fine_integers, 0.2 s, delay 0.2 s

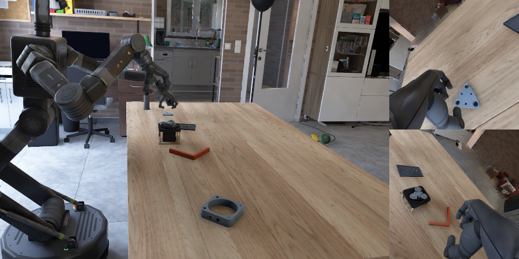R 490 -284 272, 0 0 -100, 94 34 0, 24, tips 16 19 106, 17 74 107, 7 44 74, -10 40 66, -21 39 60. L 627 402 30, 0 -1 -100, -100 5 0, 27, tips 16 -17 107, 16 -76 108, 6 -43 74, -10 -40 66, -21 -39 59. Base. Camera 368 -1547 536, 21 93 -31, 98 -20 5
48961,-28427,27172,18028,25687,23,2445,1638,1945,10607,1656,7415,10749,665,4364,7403,-1004,4035,6601,-2104,3878,5986,62683,40156,2970,21644,-22703,113,2725,1591,-1742,10661,1615,-7613,10790,604,-4320,7375,-965,-4010,6612,-2110,-3906,5929,0,0,0

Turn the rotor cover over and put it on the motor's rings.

48950,-28427,27182,18028,25689,29,2410,1633,1947,10606,1634,7415,10740,666,4345,7361,-1008,4065,6586,-2117,3921,5937,62736,40143,1936,21650,-22710,101,2752,1580,-1751,10680,1556,-7634,10787,604,-4333,7348,-966,-4011,6626,-2083,-3901,5921,7,-13,4
